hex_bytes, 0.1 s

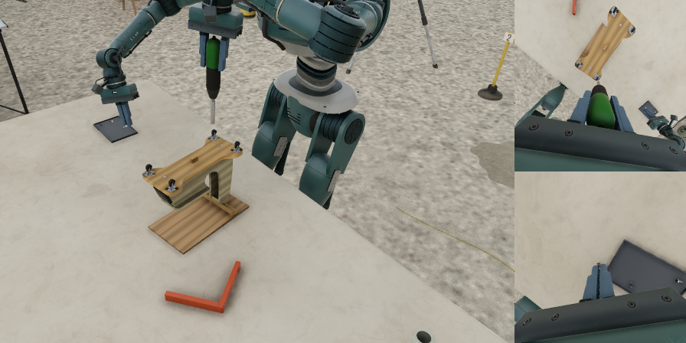R -428 742 1271, 17 95 -25, -96 22 16, 2. L -102 409 970, -12 99 -3, -94 -11 31, 34. Base. Camera 800, 0 60 80, 100 0 0

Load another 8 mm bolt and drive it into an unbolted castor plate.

8BC71D82A8B88D7712FF77A68F783B82F817806FFF800800800
